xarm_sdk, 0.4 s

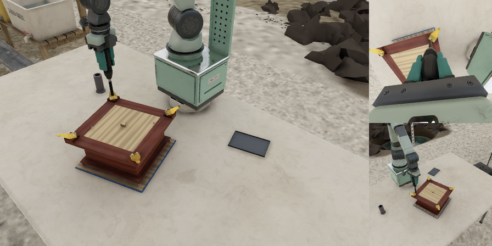R 357 -82 1067, 0 0 -100, -97 -25 0, 32. Camera 862 762 1583, -56 -52 -64, -68 73 0
arm.set_servo_cartesian([357.5, -82.1, 1066.6, -179.9, 0.1, -75.3])
arm.set_gripper_position(289)

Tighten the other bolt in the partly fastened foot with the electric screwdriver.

arm.set_servo_cartesian([358.5, -88.7, 1060.3, -179.9, 0.1, -75.3])
arm.set_gripper_position(0)
